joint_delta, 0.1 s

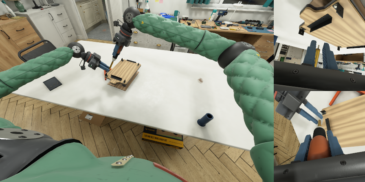R joints 87 10 -79 94 -79 74 8, 672 289 284, -18 47 -86, 94 -19 -29, 34. L joints 22 75 -22 121 106 -60 139, 645 363 171, 25 -68 -69, 94 34 1, 16. Torso joints 608. Camera 137 25 603, 63 15 -76, 24 -97 0

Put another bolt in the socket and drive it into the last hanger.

R501501501500502501499466 L496503502500503503497501
